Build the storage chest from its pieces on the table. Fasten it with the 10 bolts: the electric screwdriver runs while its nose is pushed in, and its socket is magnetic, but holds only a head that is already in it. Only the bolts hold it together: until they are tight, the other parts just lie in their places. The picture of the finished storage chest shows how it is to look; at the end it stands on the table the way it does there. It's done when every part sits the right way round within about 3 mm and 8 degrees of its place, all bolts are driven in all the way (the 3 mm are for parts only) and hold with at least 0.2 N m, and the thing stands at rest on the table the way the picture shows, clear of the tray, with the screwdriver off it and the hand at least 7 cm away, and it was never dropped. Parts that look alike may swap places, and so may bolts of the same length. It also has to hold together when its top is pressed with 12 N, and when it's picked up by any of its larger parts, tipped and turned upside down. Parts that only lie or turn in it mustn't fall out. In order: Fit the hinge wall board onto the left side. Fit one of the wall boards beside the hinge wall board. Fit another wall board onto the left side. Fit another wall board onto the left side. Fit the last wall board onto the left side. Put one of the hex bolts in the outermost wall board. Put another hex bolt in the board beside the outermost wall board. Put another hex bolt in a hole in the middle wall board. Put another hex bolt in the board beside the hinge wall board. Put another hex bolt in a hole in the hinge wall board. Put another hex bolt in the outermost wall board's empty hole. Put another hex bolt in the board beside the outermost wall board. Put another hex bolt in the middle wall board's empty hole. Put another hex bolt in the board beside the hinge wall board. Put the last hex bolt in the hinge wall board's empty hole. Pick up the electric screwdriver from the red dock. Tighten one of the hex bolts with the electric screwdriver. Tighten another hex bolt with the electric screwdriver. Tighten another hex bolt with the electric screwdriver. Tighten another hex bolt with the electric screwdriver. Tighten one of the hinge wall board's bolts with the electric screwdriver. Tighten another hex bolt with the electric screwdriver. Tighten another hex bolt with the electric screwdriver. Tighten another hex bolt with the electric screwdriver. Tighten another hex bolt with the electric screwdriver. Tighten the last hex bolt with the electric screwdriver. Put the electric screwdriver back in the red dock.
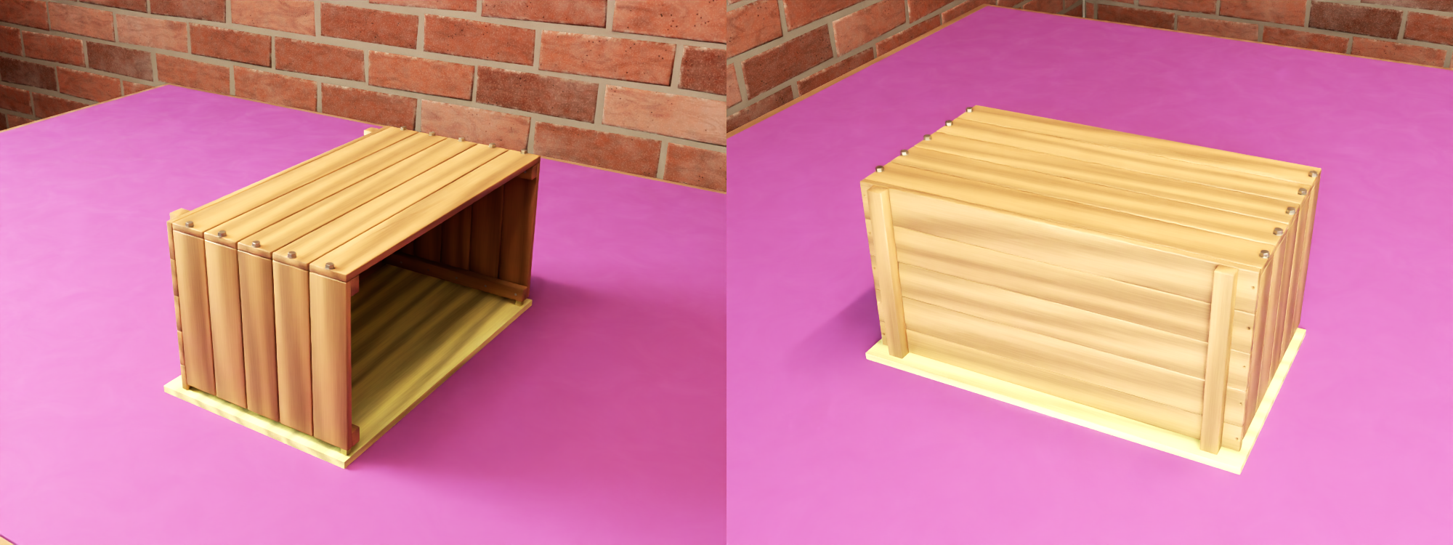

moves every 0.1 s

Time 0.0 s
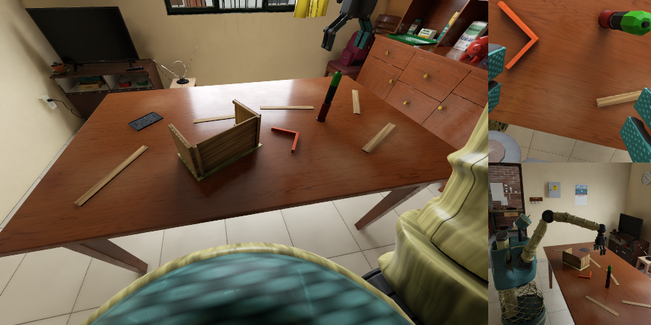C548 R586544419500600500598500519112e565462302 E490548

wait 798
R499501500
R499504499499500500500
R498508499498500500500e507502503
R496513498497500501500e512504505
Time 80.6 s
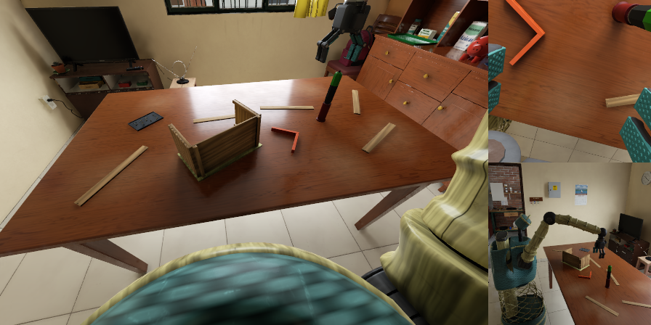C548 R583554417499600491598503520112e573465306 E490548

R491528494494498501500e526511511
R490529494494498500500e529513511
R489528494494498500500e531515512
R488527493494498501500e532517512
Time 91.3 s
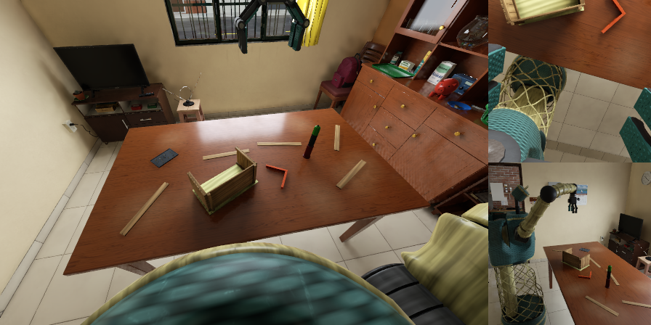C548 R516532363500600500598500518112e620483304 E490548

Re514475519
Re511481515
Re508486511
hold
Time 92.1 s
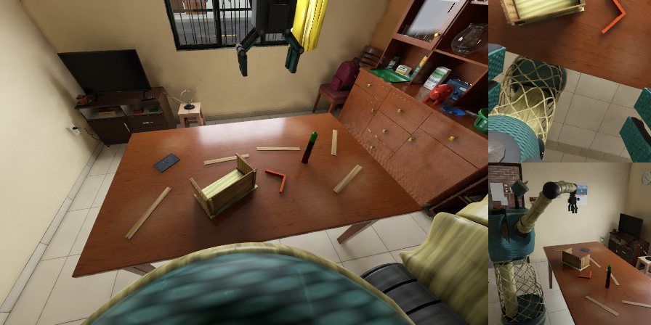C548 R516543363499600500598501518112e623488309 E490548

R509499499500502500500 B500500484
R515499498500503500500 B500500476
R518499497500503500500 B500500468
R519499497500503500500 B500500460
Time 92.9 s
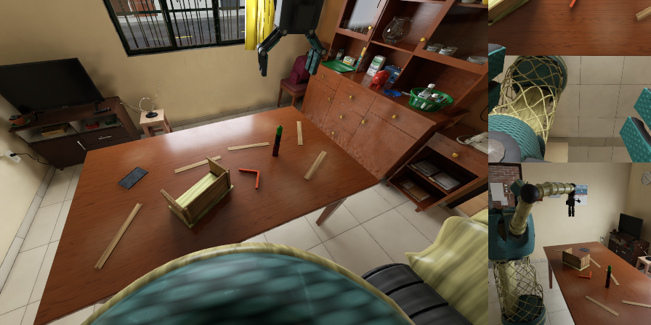C548 R528543362499600500599501510112e636492299 E490548

R513499497500502500500 B500500430
R511499497500502499500 B500500425
R510499497500502499500 B500500422
R509499496501502500500e508506497 B500500420
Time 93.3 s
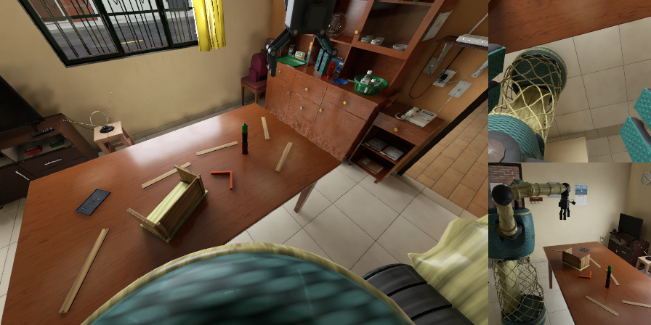C548 R534543361499600500600501506112e638494299 E490548

R507499497 B500500417
R505500498500501500500 B500500417
R503499499 B500500416
R501499499500501499500 B500500416
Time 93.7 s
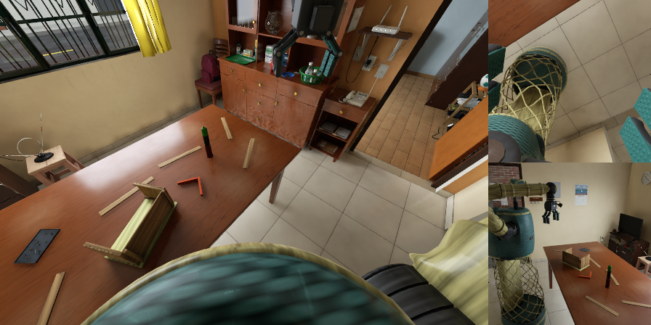C548 R537543360499600500600501505112e640496299 E490548

R499499499 B500500418
B500500419
R496500500500499500500 B500500421
R494500501 B500500426
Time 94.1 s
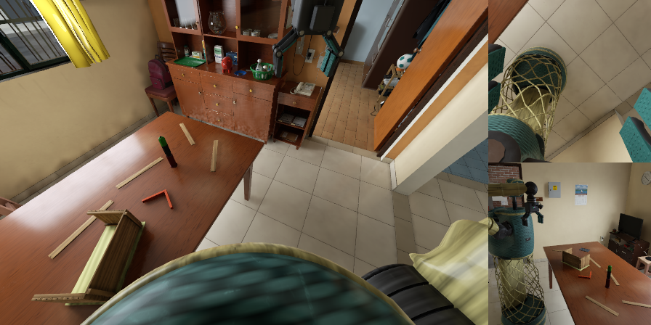C548 R537543360499600500600501504112e642496295 E490548

R492499502500499500500 B500500429
R490499502500498500500 B500500433
R489499501 B500500439
R487500502500498499500 B500500446
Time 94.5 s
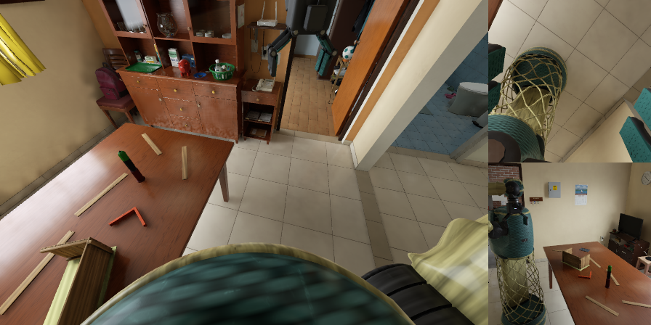C548 R534543361499600500600501507112e639494298 E490548

R485500502500497499500 B500500452
R483500502500497500500 B500500459
R483500503500497500500e490497509 B500500467
R483500503500497500500 B500500474
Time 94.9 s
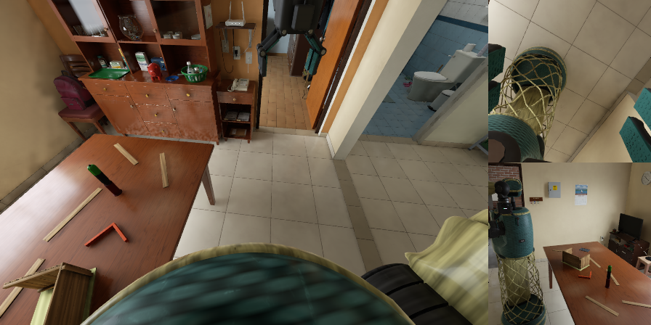C548 R528543362500600500599500510112e633492302 E490548

R482500503500496500500 B500500481
R481499502500496500500 B500500490
R480500502500497500500 B502500497
R481500502500497500500 B510500500
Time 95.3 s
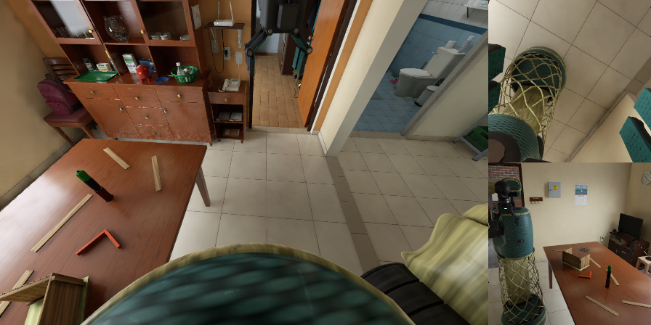C548 R519543363500600500599500516112e626489307 E490548

R487500503 B521500500
R493501505500499500500 B533500500
R497502504 B543500500
B552500499
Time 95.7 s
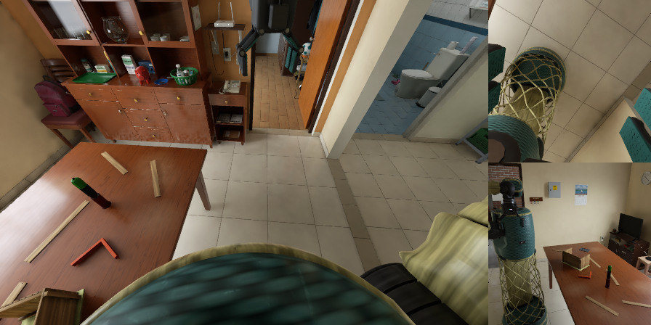C548 R516543363500600500598500518112e623487308 E490548

B559500499
R500500501 B562500499
B563500499
B561500498
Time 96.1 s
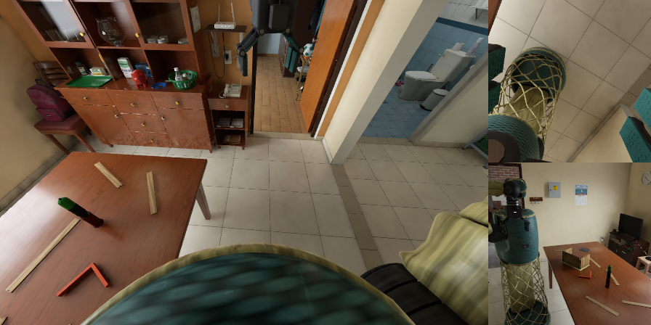C548 R516543363500600500598500518112e623487308 E490548

B557500498
R500499498 B551500499
B542500499
R499499498 B532500499
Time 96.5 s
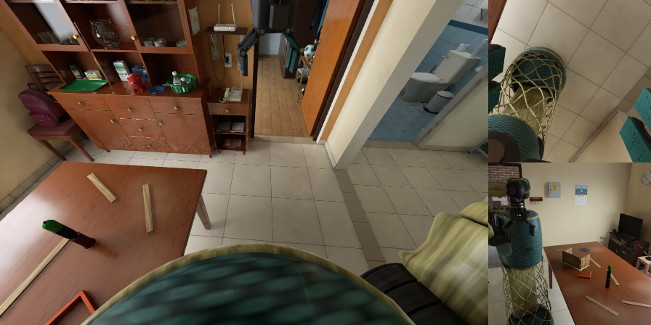C548 R516543363500600500598500518112e623487307 E490548

B520500500
hold
R497498496501499500500e500503503 B502500505
R493498497 B500500512
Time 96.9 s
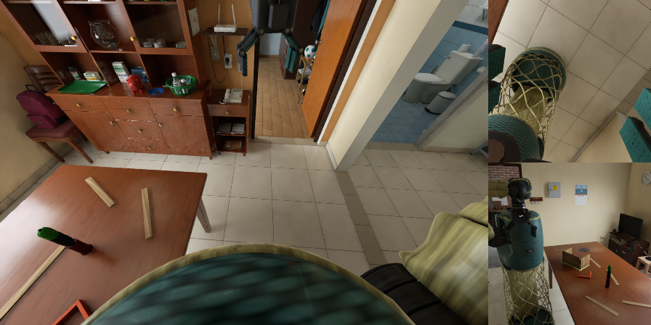C548 R516543363500600500598500518112e622488309 E490548

R487500501500498500500 B499500520
R482502503499497500500 B499500527
R480501501500496500500 B499500535
R481500500500496500500 B499500542
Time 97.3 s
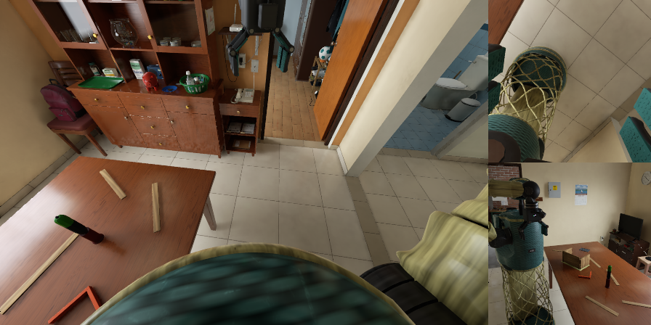C548 R509543363499600500597501523112e618486311 E490548

R482499499500497500500 B500500549
R482500501500497500500e488497508 B500500555
R483500501500497500500 B500500562
R484500500500497500500 B500500566
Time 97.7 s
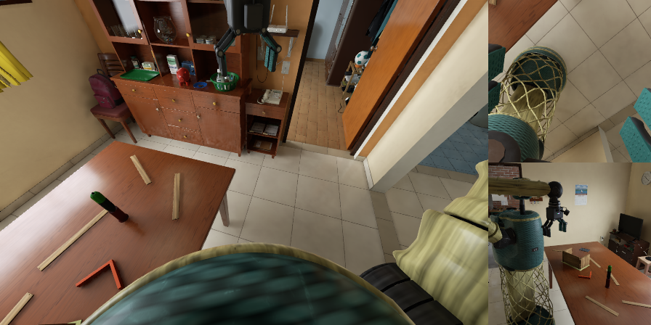C548 R502543363500600499596500527112e612484314 E490548

R485499498501497500500 B500500570
R487499498 B500500575
R488500499500498500500 B500500579
R490500500500498500500 B500500581
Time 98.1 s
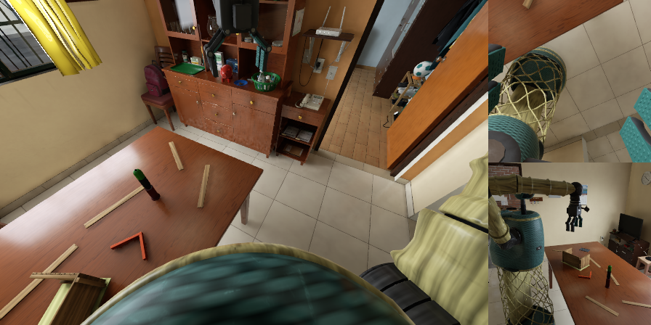C548 R497543363500600500595500531112e607483316 E490548

R492500499e496502504 B500500583
R493500498500499500500 B500500584
R496500499 B500500584
R498500500 B500500584
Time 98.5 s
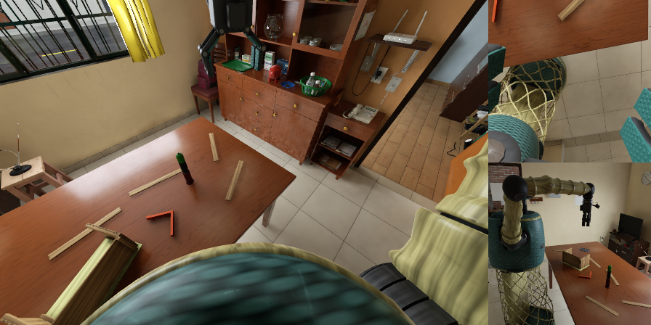C548 R494543363500600500595500533112e605483317 E490548

R499500499 B500500584
R500500499 B500500580
R503499499 B500500578
R506499500500501501500 B500500575
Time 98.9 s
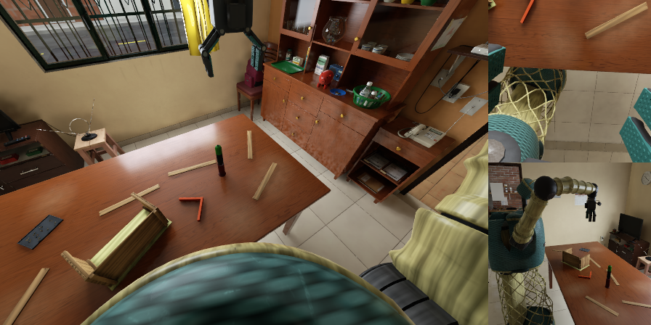C548 R494543363500600500595500532112e605483317 E490548

R507500500 B500500570
R509500500500502500500 B500500566
R510500500 B500500561
R511499499501502500500 B500500554
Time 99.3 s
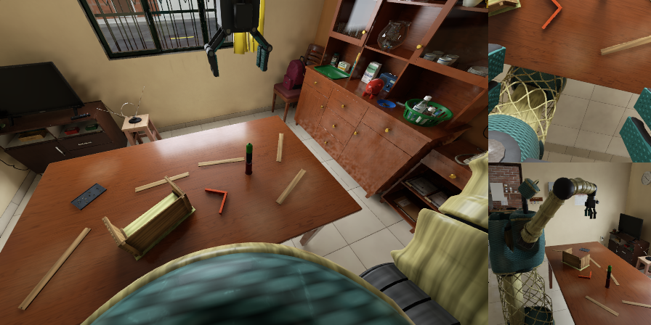C548 R498543363500600500595501530112e609483315 E490548

R513499499501503500500 B500500548
R515499499500503500500 B500500542
R515500500500503500500e513505497 B500500535
R516500500500503500500 B500500527
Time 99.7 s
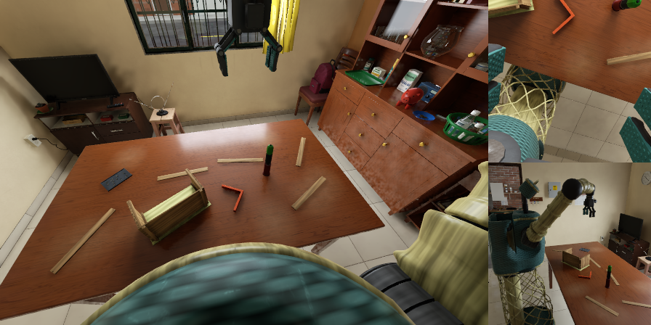C548 R504543363499600500597500526112e614485313 E490548

R517500500500503500500 B500500519
R518499499500503500500 B500500512
R518499498500504500500
R517500498500504500500
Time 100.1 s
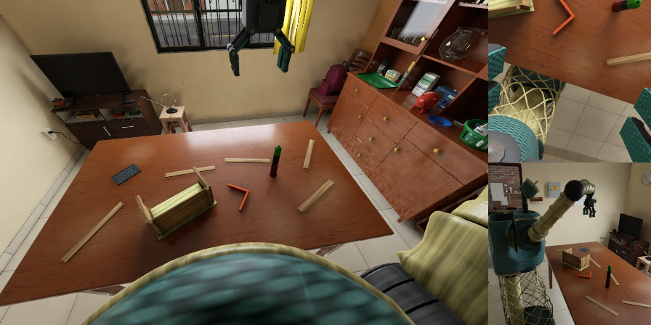C548 R511543363499600500598500522112e620486310 E490548

R514500498
R508500499500501500500e508505499
hold
R500500500
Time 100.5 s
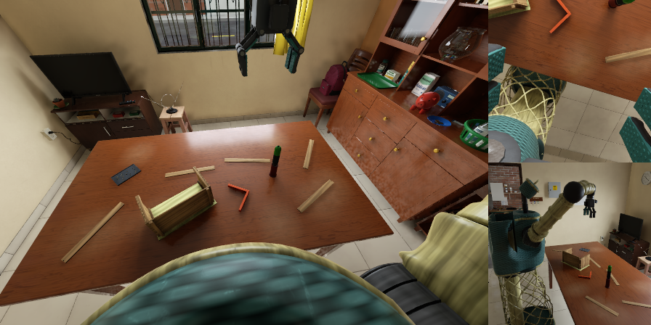C548 R516543363499600501598501519112e623488309 E490548

hold
hold
R499499500
hold
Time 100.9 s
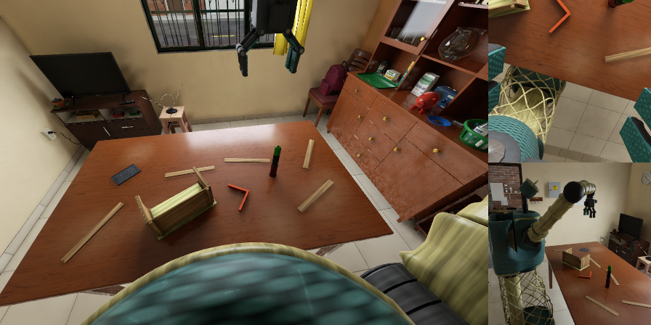C548 R516543363499600501598501519112e623488309 E490548

R499500500
hold
hold
hold
hold
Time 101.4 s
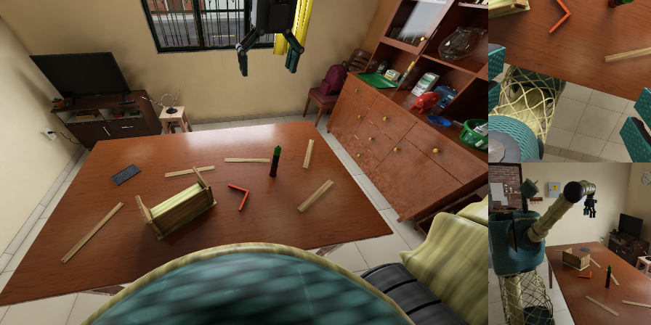C548 R516543363499600500598501519112e624488309 E490548

hold
hold
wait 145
R500498501
R500498503500498500500
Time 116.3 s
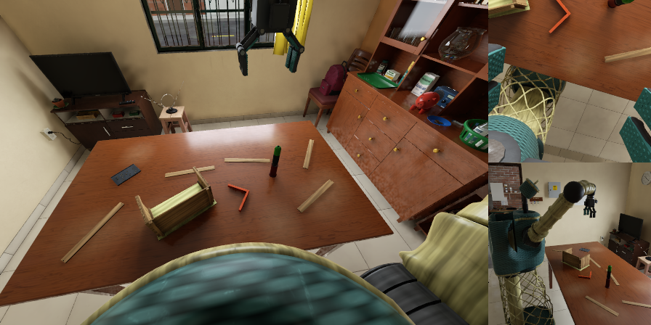C548 R516542364499600501598501519112e624488309 E490548

R499504508500496500500
R498513514500494500500
R499524521500492500500
R499533525500490500460e498516521
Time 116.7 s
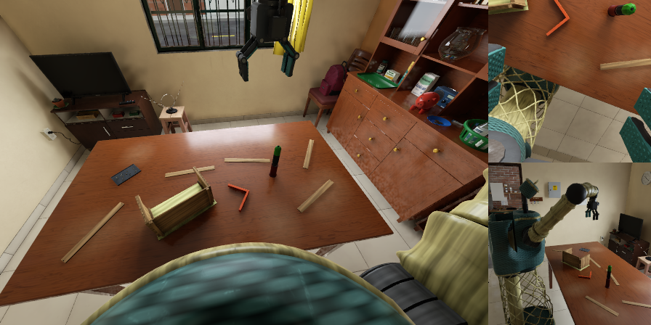C548 R516550370499600500596501529112e622490313 E490548

R499542525500489500500
R499546525500488500500e498521524
R498547525501488500500
R498547525501488500500e497522524
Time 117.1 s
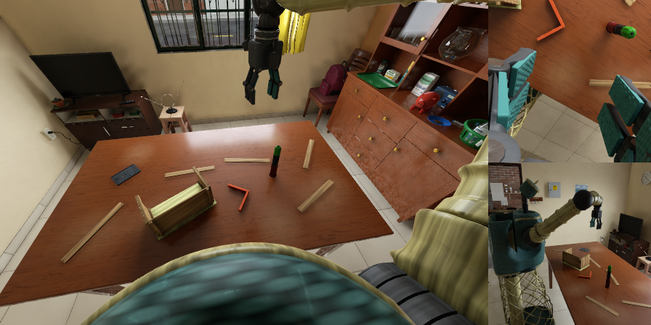C548 R515567380499600500590501544072e621499323 E490548

R498545525501488500500
R498545525501488500500
R498545524501488500500e494522522
R497545524500488501500
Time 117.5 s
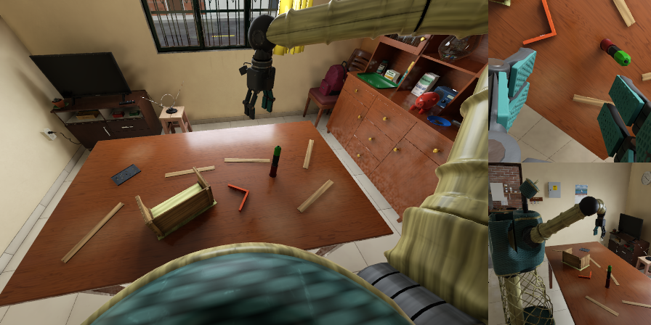C548 R514589392500600500579500561072e618508333 E490548

R495545525500487501500
R494545526501487500500e488523522
R493547525501488500500
R494549525501488500500e487527522
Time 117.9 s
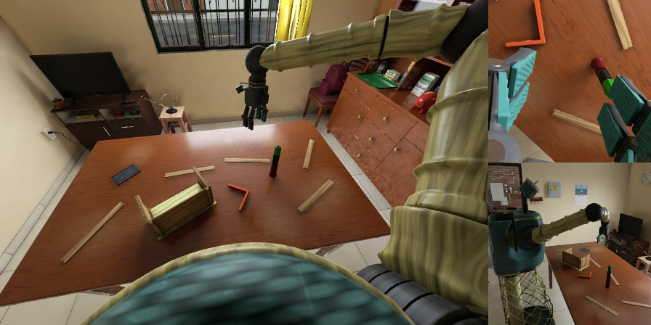C548 R512609403500600499566501575072e612518343 E490548

R496547525501488500500
R497546525501488500500
R498544526501488501500e488527519
R497545527501488501500
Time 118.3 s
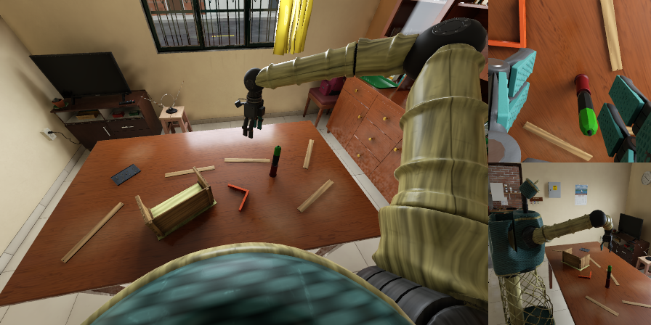C548 R511629414499600499552501586072e606530352 E490548

R497545526501488500500e486530518
R497545526501488500500
R498544524501488500500
R498544523501488500500e486530514
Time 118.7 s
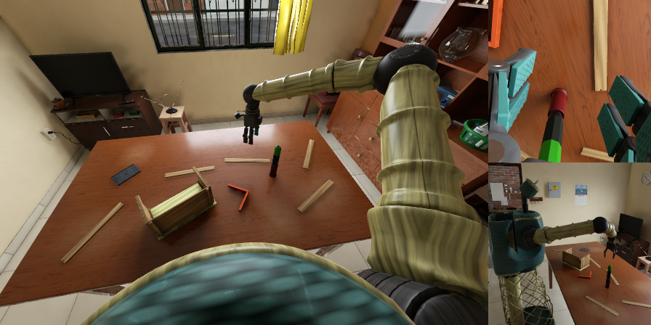C548 R510649425500600499535501594072e599542359 E490548

R498544524501487500500
R497545526501487500500
R496546525501488500500e481534512
R496547523501489500500
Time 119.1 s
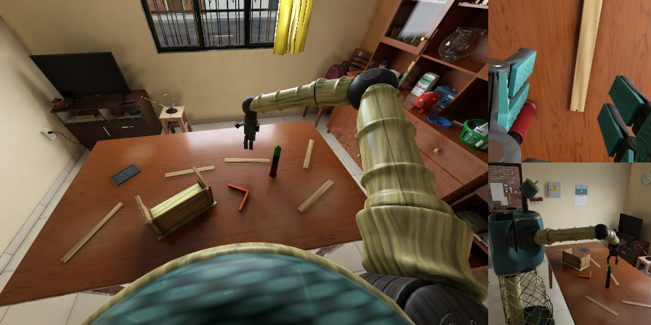C548 R509666434500600499519501598072e591556365 E490548

R498545521501489501500
R499541518502490501500e486531507
R500534514502493500500
R499526510501495500500
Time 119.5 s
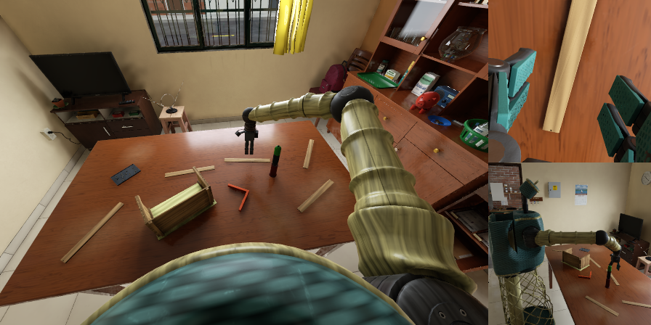C548 R508685443500600499505501600072e584570368 E490548

R499517507501496500500
R500512503
R500507501
R499505500
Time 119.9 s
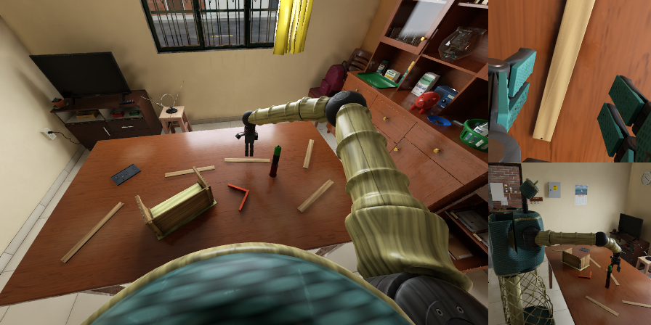C548 R508690444500600500502500600072e582574369 E490548

hold
hold
R500499500
hold
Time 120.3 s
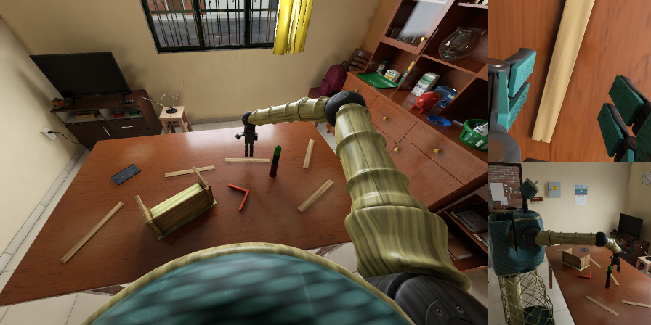C548 R508690444500600500502500600072e581574369 E490548

hold
hold
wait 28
R500500500500500500471
R499503499
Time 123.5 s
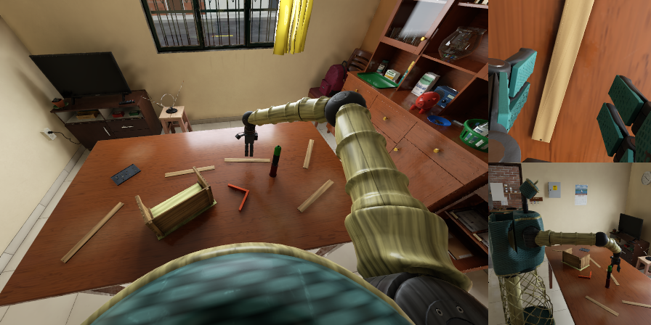C548 R508690444500600500502500600063e581574369 E490548

R498508498e500508500
R497515497500499500500
R496521495
R495522495
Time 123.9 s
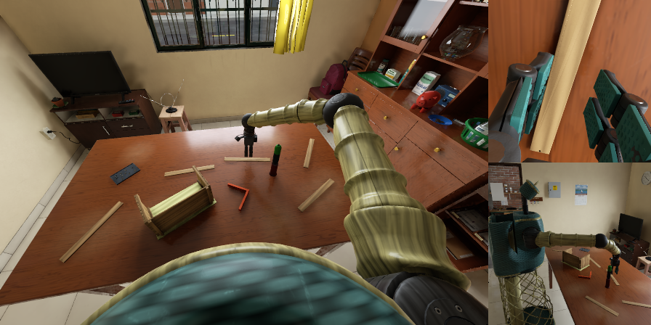C548 R507693443500600500501500600043e580576369 E490548

R495524495
R497522496
R498518498e497514500
R499512499
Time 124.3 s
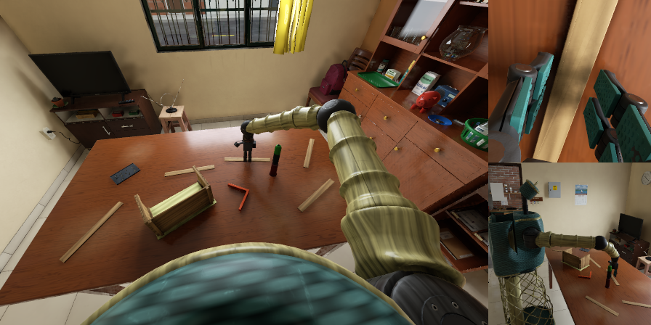C548 R506703442500600500501500600043e577582370 E490548

R499509499
R499506500
R499504500
hold
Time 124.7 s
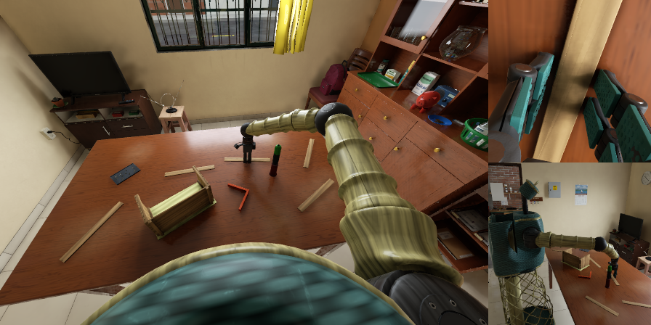C548 R506707442500600500501500600043e577584370 E490548

R500503500
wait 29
R500502500
R500500500
R499499500500499500490
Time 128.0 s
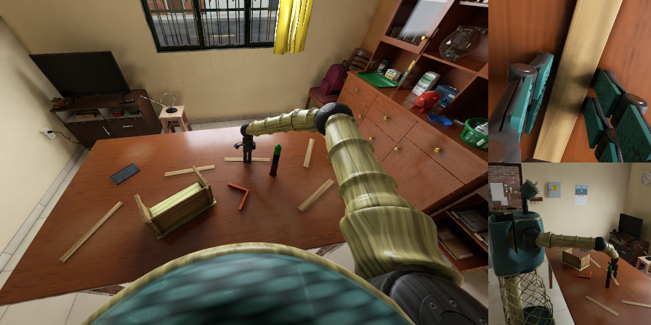C548 R506707442500600500501500600043e577584370 E490548

R499498500500499500485
hold
hold
hold
R500500500500500500496
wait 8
R500499500
hold
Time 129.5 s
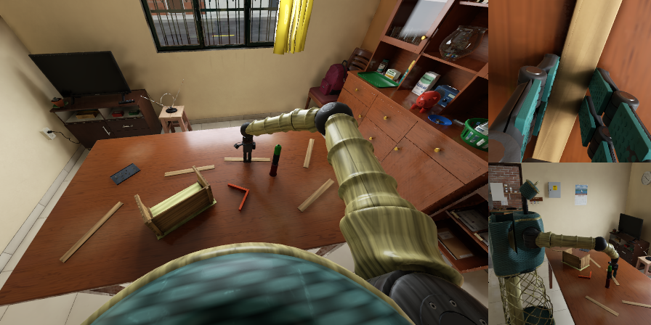C548 R505706442500600500500500600031e576584370 E490548

hold
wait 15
R499496499
R498490497
R495481494500498500500
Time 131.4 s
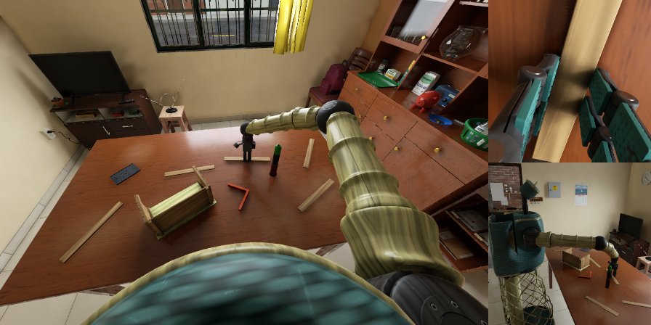C548 R505705441500600500500500600031e577582370 E490548

R492472489500497500500
R487463484500496500500e509474498
R484456481500494500500
R483455478499493500500
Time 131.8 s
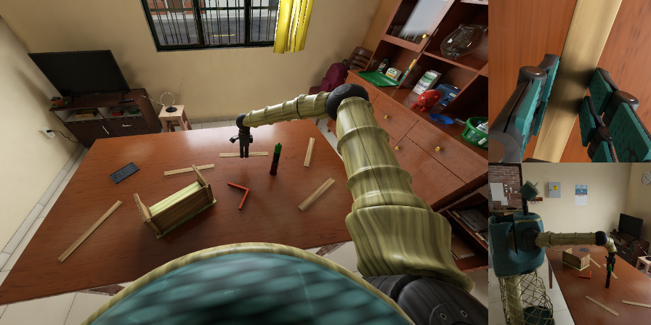C548 R500688435500600501494499600031e580569369 E490548

R481455478499493500500e505470497
R479458475499493500500
R478459475499493500500e501474497
R477459474499493499500
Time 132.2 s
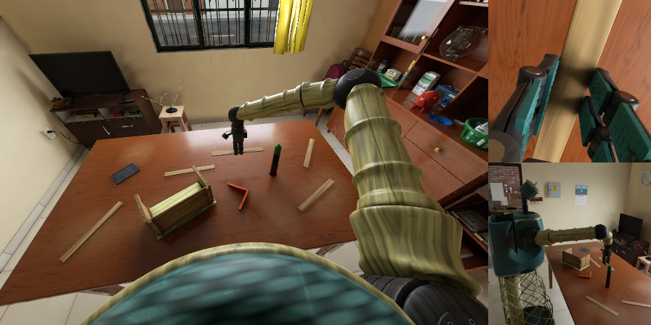C548 R491669423499600501482499598031e582558367 E490548

R476460472499493499500e497475496
R473463468499493500500
R470467465499493500500
R468472463499493500500e488480498
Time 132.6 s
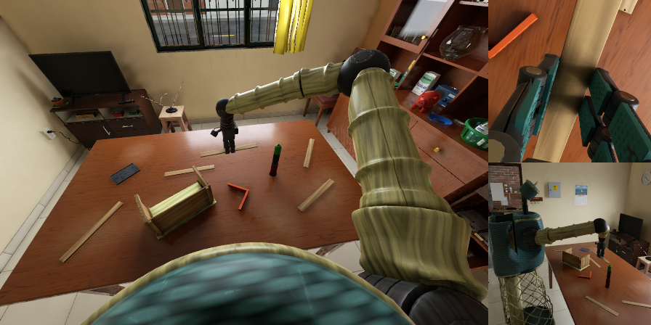C548 R481655412500600500473500596031e579546366 E490548

R466478460499493500500
R467486458500493500500e483487500
R467492457500493500500
R465498458499493500500e475495502
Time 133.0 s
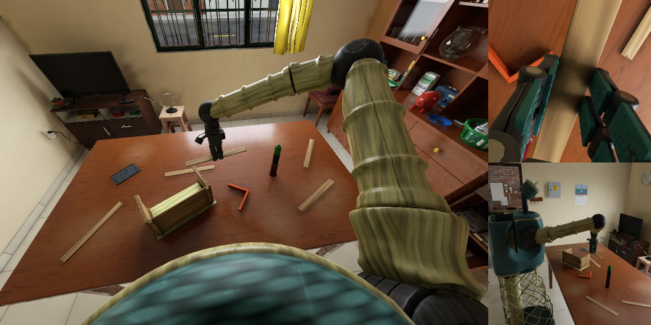C548 R465649391500600500462500593031e572541365 E490548

R462503459499493500500
R464506460500493500500e470500502
R466505461500493500500
R467505459499493501500e470501501
